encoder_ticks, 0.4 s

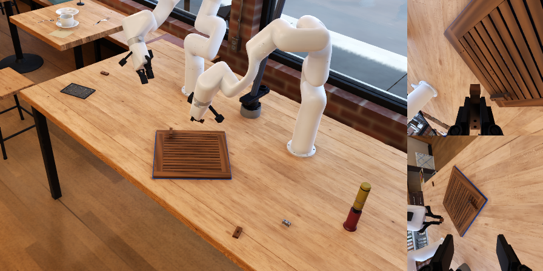R joints 3 -30 -30 154 36 61 -32, 378 -327 207, 23 68 -70, -9 -70 -71, 61. L joints 53 6 -17 127 38 55 -66, 368 -17 149, -29 -38 -88, 92 13 -36, 13. Camera 1456 942 1137, -61 -52 -60, -68 73 6
2085,1704,1712,3805,2460,2743,1684,61,2654,2113,1859,3491,2482,2668,1296,13

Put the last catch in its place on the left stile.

1934,1758,1703,3744,2348,2794,1960,61,2707,2056,1914,3589,2284,2546,1191,8
